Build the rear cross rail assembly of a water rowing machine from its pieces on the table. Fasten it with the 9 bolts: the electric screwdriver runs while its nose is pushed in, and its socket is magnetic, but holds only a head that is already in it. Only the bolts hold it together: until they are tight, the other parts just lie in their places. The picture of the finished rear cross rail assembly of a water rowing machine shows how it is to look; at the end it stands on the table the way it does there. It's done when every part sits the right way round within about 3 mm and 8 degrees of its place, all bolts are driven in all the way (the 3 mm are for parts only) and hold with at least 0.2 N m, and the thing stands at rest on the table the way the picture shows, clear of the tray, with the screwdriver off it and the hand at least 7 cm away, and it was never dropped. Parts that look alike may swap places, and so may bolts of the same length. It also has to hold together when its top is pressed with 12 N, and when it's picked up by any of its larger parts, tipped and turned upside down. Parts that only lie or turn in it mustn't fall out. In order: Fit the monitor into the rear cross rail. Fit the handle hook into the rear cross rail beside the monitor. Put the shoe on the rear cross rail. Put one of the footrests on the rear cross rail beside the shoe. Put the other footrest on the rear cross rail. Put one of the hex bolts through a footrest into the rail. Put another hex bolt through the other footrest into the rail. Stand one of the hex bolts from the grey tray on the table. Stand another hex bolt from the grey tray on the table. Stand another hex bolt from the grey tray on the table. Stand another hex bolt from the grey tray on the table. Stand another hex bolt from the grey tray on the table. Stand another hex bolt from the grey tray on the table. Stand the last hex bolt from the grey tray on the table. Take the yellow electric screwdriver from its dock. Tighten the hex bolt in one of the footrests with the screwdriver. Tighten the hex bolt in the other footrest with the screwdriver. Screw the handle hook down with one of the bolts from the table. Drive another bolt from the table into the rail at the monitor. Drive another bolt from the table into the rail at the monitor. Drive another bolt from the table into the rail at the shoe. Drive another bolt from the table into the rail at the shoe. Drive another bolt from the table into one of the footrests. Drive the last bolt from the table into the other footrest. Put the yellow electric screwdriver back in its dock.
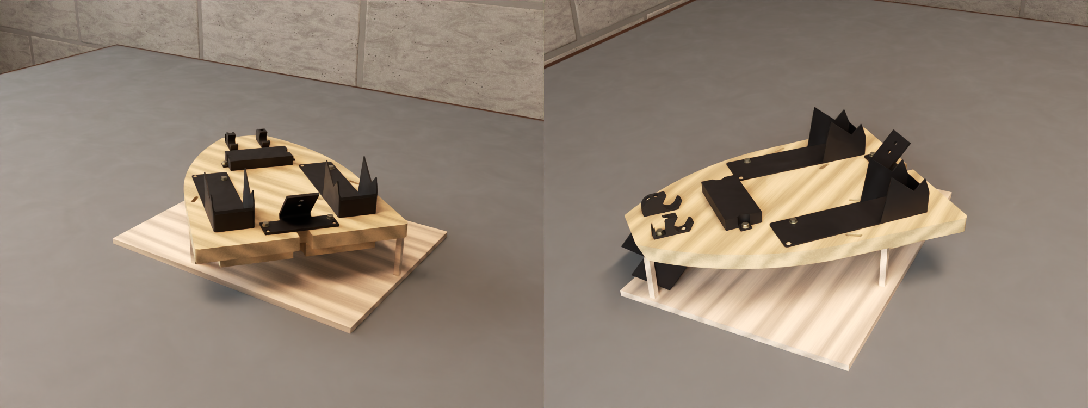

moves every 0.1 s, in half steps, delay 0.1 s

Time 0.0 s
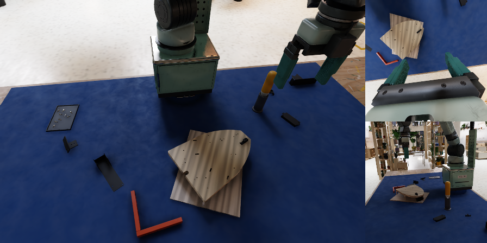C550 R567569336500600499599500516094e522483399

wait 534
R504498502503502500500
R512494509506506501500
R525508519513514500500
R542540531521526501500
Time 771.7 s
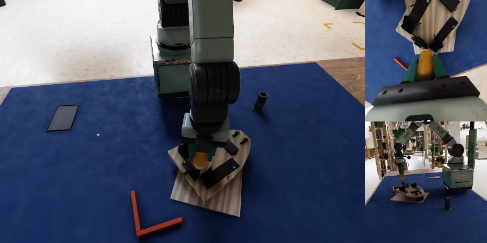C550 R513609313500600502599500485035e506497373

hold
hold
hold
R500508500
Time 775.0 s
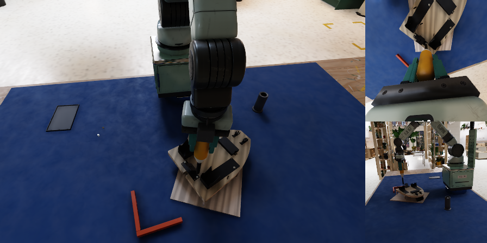C550 R513600313500600501599500488035e505492378

R500494500
hold
hold
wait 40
R498492501
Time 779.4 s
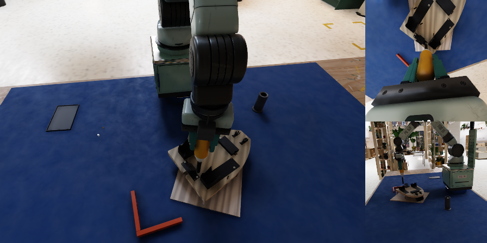C550 R513599313500600501599500488035e505492378

R494478499
R480468500500502500500
R446476502500506500500
R415492506500510500500
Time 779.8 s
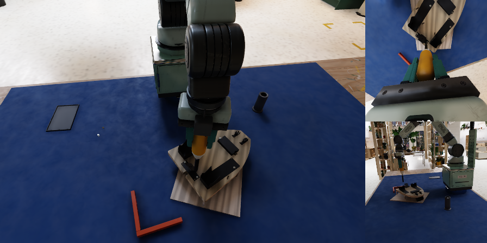C550 R507594313500600501599500486035e503490380

R401504510498512501500
R397510515498512501500
R404514520500510500500
R400516525500512500500
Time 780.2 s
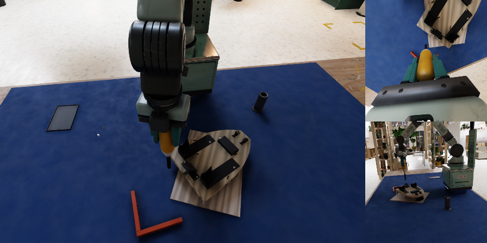C550 R486596316500600501598500478035e494489381

R404518530500512500500
R405518534498512501500
R409518539500510500500
R408518542500510500500
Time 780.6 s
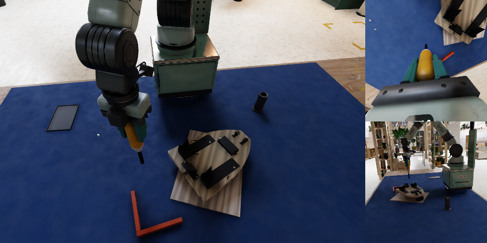C550 R466601323500600500595500470035e486489382

R408518545501512502500
R412516549500512503500
R415516554498512501500
R419518559500512500500
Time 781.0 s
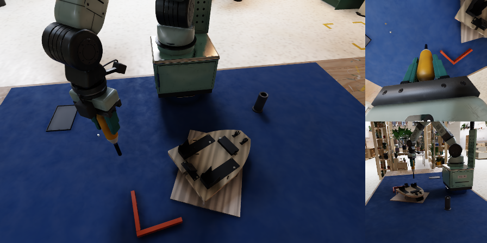C550 R447605334500600500593500462035e477489384

R421518562500512500500
R425518567500512500500
R426520571500512500500
R429522574500512500500
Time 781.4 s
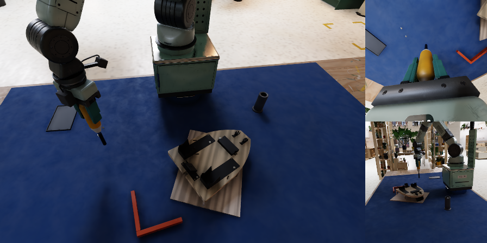C550 R430609348500600500589500454035e468490387

R435522576498512501500
R448522569500510503500
R461524554501508502500
R476522534502506499500
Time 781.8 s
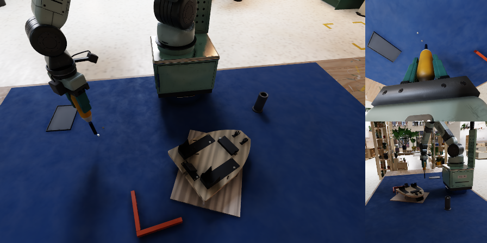C550 R419615362499600499585501447035e460491391

R488512517
hold
hold
hold
hold
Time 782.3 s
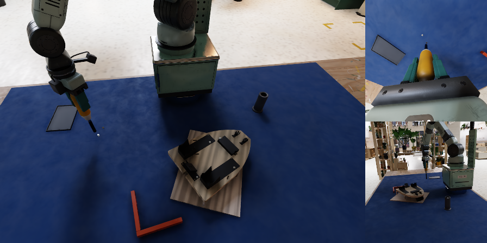C550 R417617364500600500584500446035e458492391

hold
hold
hold
hold
hold
hold
R500500500
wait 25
R506506501500494500500
R510514500501488502500
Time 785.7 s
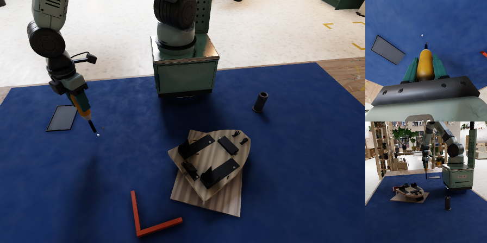C550 R417617364500600500585500447035e457492391

R508518501501490502500
R504516502
R500512500
R500506500
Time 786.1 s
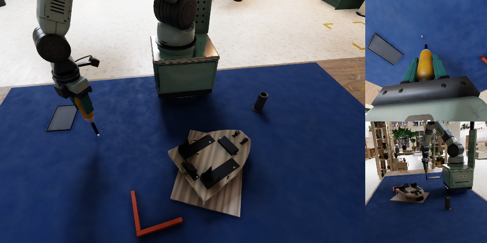C550 R419621365499600500587501452035e456494389

R500502500
hold
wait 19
R500500500
hold
